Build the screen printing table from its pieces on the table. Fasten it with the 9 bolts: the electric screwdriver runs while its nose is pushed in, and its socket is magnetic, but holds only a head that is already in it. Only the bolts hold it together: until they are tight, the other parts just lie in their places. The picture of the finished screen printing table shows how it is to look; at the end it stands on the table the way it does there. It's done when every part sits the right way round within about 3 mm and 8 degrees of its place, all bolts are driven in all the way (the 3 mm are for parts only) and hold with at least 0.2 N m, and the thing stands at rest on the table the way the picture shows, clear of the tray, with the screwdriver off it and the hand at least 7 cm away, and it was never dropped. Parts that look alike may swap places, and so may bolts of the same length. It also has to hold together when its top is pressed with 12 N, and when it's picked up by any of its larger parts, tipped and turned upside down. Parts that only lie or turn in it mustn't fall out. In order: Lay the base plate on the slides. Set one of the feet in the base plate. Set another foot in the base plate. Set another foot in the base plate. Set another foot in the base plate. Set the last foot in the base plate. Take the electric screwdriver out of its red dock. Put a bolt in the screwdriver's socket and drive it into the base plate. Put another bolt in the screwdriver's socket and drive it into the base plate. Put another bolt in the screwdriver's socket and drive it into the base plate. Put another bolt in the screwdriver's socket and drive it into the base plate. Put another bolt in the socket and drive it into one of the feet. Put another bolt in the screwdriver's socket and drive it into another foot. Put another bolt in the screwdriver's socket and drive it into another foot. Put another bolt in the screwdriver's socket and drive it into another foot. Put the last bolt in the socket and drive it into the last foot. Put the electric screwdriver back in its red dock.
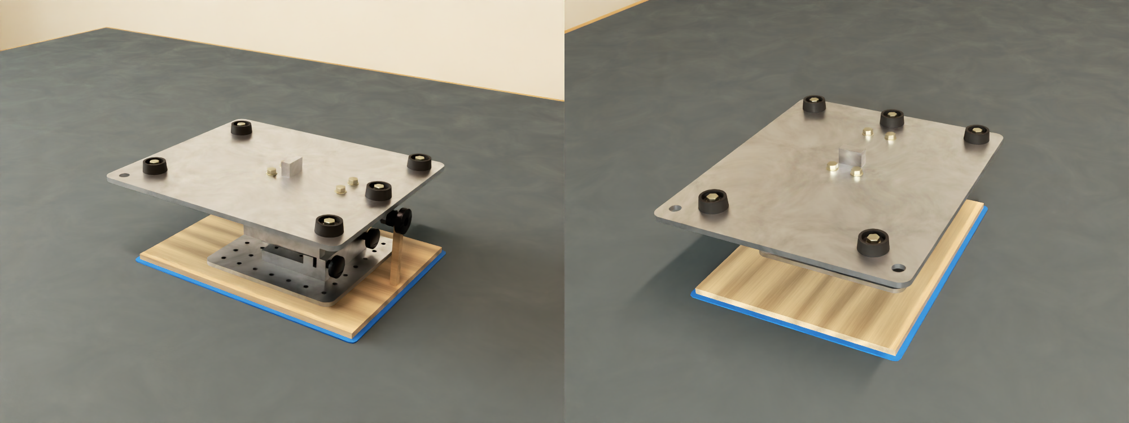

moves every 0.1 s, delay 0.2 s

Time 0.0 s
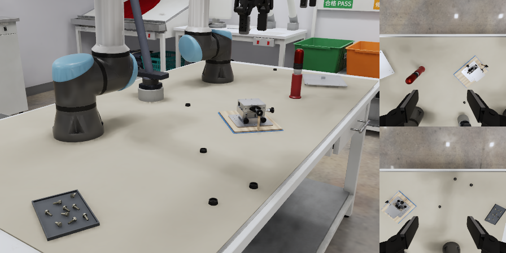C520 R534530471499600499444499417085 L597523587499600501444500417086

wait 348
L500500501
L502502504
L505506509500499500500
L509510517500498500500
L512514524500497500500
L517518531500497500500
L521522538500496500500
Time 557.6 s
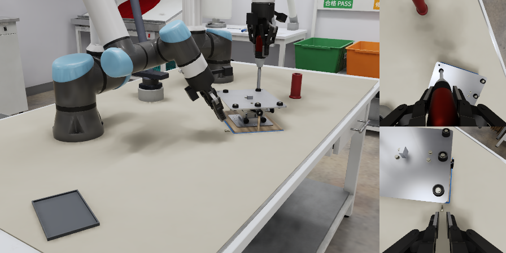C520 R523598530548587513527500404014 L560560582502600498547497412038

hold
hold
hold
hold
hold
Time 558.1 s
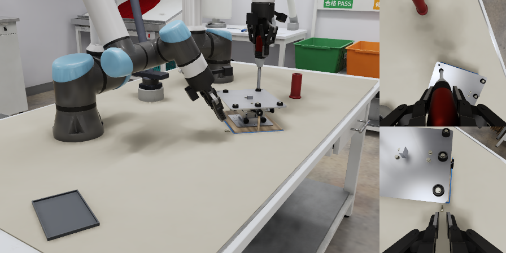C520 R523598530548587513527500404014 L560560582502600498547497412038

hold
hold
hold
hold
hold
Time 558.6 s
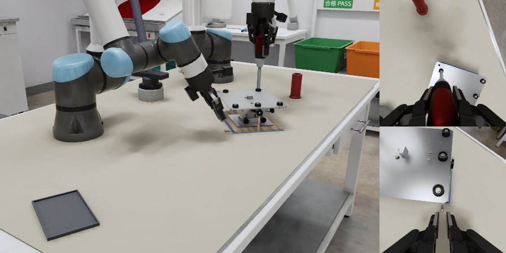C520 R523598530548587513527500404014 L560560582502600498547497412038

hold
hold
hold
hold
hold
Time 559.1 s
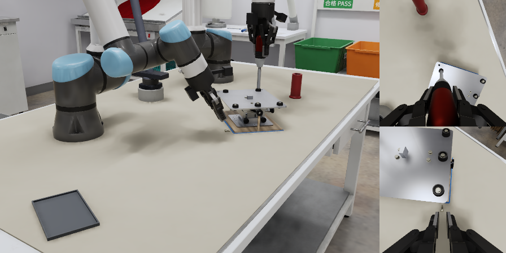C520 R523598530548587513527500404014 L560560582502600498547497412038

hold
hold
hold
hold
hold
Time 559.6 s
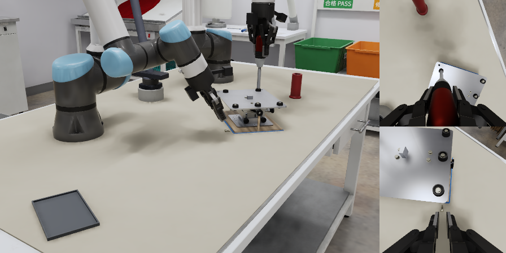C520 R523598530548587513527500404014 L560560582502600498547497412038

hold
hold
hold
hold
hold
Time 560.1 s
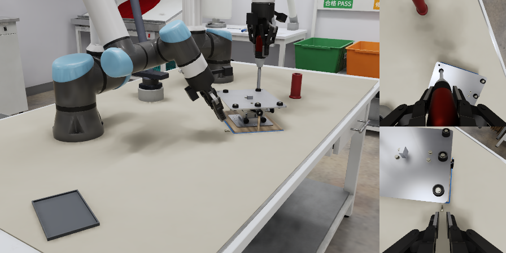C520 R523598530548587513527500404014 L560560582502600498547497412038

hold
hold
hold
hold
hold
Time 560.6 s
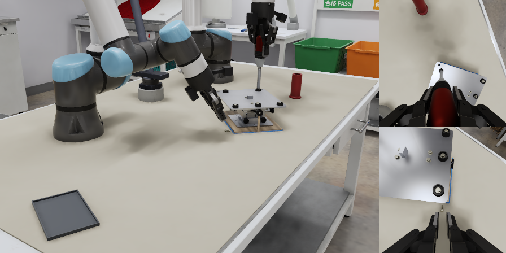C520 R523598530548587513527500404014 L560560582502600498547497412038

hold
hold
hold
hold
hold
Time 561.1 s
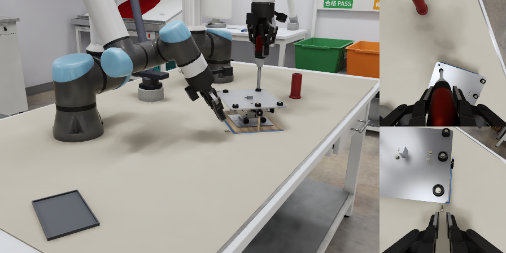C520 R523598530548587513527500404014 L560560582502600498547497412038

hold
hold
hold
hold
hold
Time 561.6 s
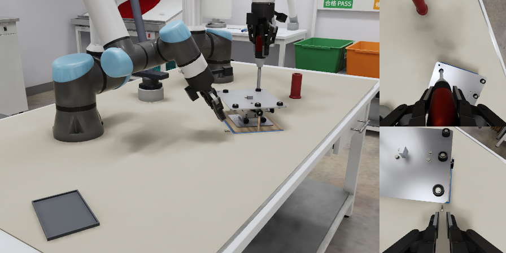C520 R523598530548587513527500404014 L560560582502600498547497412038

hold
hold
hold
hold
hold
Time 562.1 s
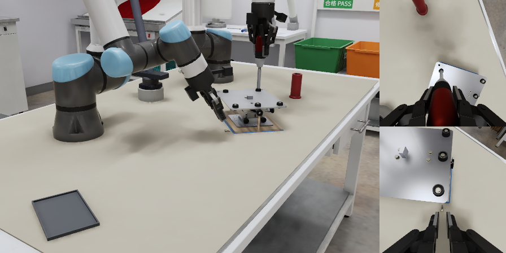C520 R523598530548587513527500404014 L560560582502600498547497412038

hold
hold
hold
hold
hold
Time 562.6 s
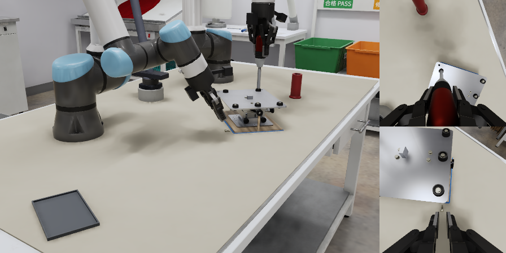C520 R523598530548587513527500404014 L560560582502600498547497412038

hold
hold
hold
hold
hold
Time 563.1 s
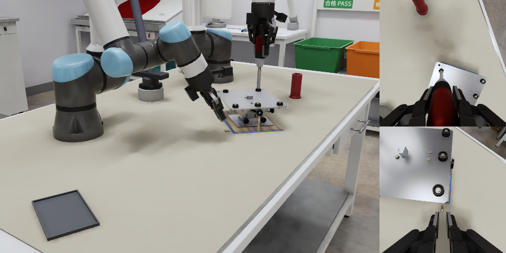C520 R523598530548587513527500404014 L560560582502600498547497412038

hold
hold
hold
hold
hold
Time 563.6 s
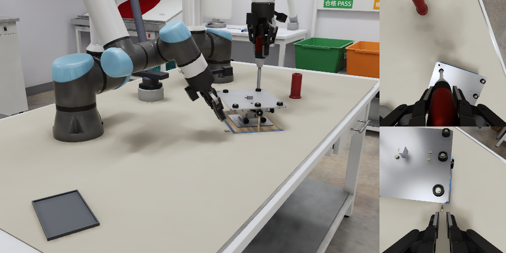C520 R523598530548587513527500404014 L560560582502600498547497412038

hold
hold
hold
hold
hold
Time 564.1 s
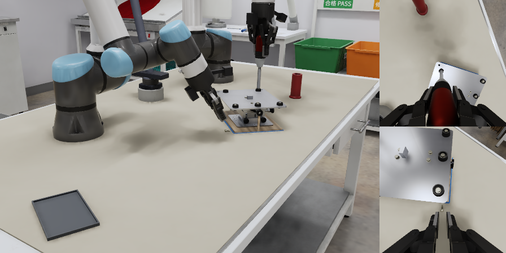C520 R523598530548587513527500404014 L560560582502600498547497412038

hold
hold
hold
hold
hold
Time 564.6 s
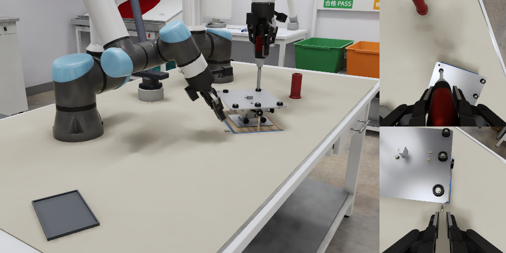C520 R523598530548587513527500404014 L560560582502600498547497412038

hold
L498505501
L499504501
L499502501
L499500500
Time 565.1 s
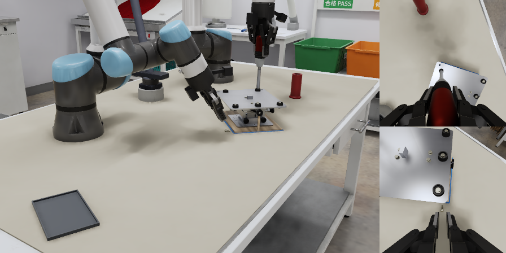C520 R523598530548587513527500404014 L560560582502600499547498412038

L499498500
L499497500
L499497500
L500496501
L500496501
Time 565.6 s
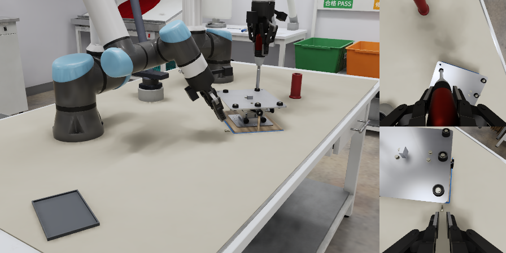C520 R523599530548587513527500404014 L559559582501600499547499412038

L500496500
hold
hold
hold
hold
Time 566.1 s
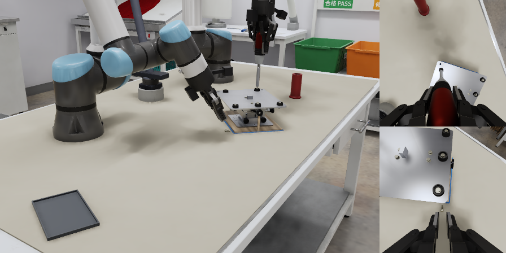C520 R523599530548587513527500404014 L559557582501600499547499412038

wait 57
L500500500
hold
L500500500499500499500
L500500500
L500501500499500500500
L500501500499500500500
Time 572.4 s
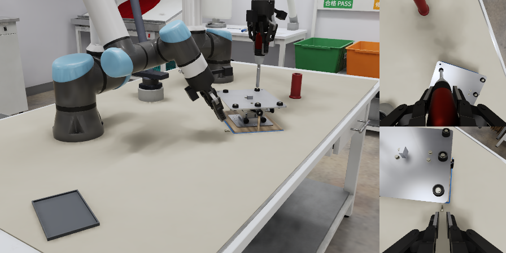C520 R523598530548587513527500404014 L559558582501600498547498412038

hold
hold
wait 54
L500500500
L500501500
hold
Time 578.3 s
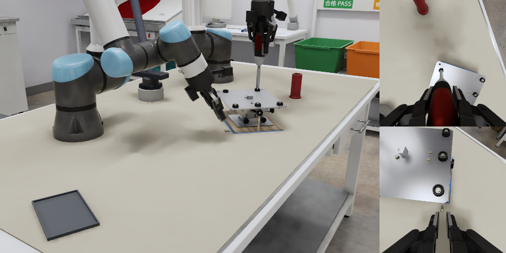C520 R523598530548587513527500404014 L559558582501600497547497412038

L500501500
hold
hold
L500501500
hold
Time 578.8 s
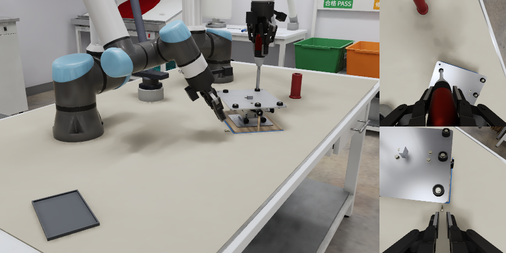C520 R523598530548587513527500404014 L559559582501600497547497412038

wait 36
L500502500
hold
L500503500
L500504500
L500505500
hold
L500504500
hold
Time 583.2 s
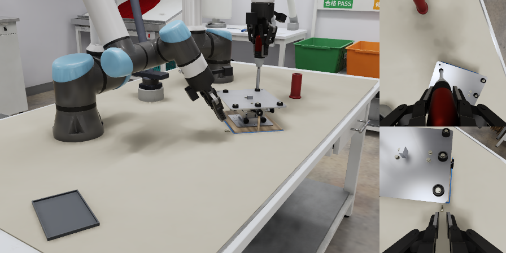C520 R523598530548587513527500404014 L559560582501600497547497412038

hold
L500504500
hold
hold
hold
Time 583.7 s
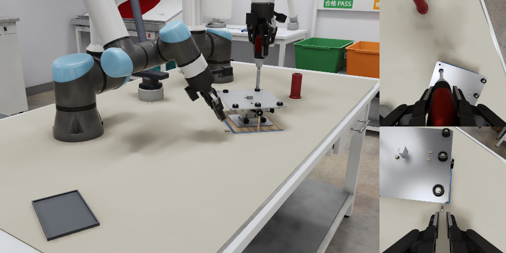C520 R523598530548587513527500404014 L559560582501600497547497412038

L500504500
hold
hold
hold
L500504500
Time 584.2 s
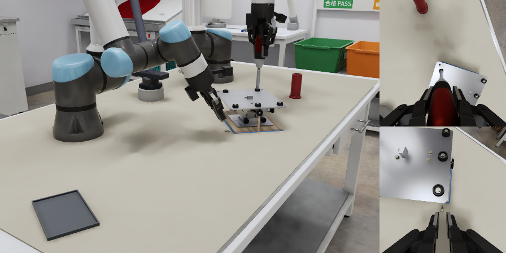C520 R523598530548587513527500404014 L559560582501600497547497412038

hold
hold
hold
hold
L501504500
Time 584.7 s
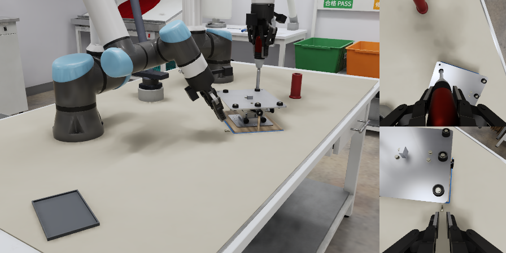C520 R523598530548587513527500404014 L559560582501600498547497412038

hold
L500504500
L500504500
hold
L500504500
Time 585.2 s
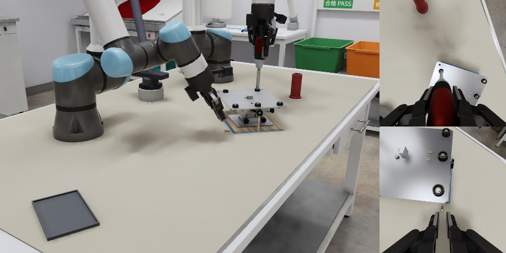C520 R523598530548587513527500404014 L559561582501600498547497412038

hold
hold
hold
hold
hold
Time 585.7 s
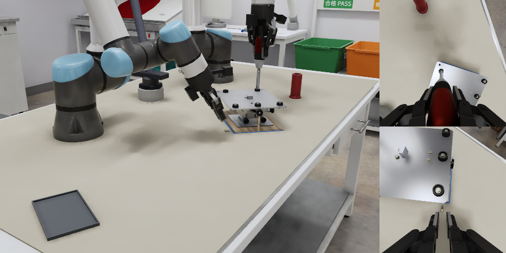C520 R523598530548587513527500404014 L559561582501600498547497412038

hold
hold
hold
hold
hold
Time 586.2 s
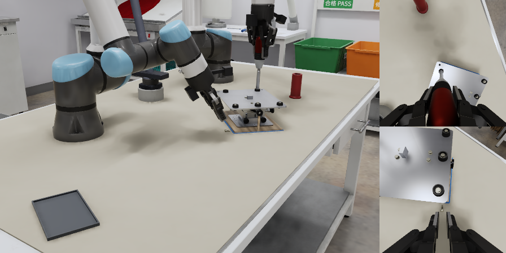C520 R523598530548587513527500404014 L559561582501600498547497412038

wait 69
R501501500
R502503501
R503506501
R505509502
R508512503
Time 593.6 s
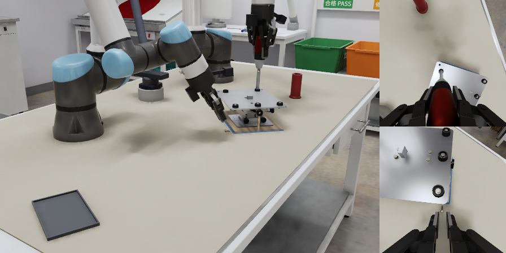C520 R524600530548587513527500404014 L559561582501600498547497412038

R509513503
R508513503
R506511502
R504509501 L500504499
R503507501
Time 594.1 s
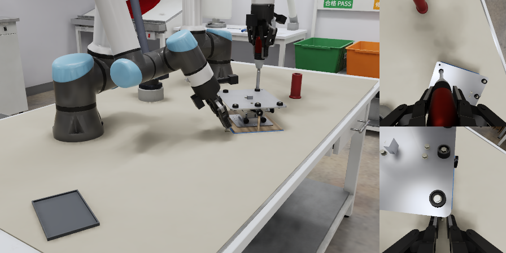C520 R528606531548587513527500404014 L559561582501600498547497412038

R502504500
R500503500 L500503500
R500503500
hold
hold
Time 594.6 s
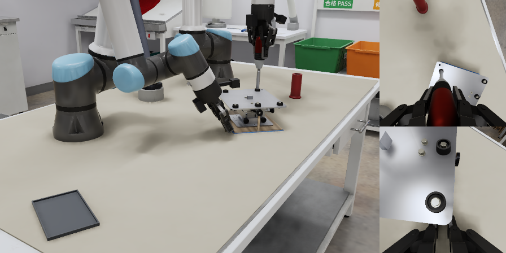C520 R529608532548587513527500404014 L559561582501600498547498412038

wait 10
R500502501
hold
R500501501
hold
R500500501
hold
R500500500
R500500499500500500486
hold
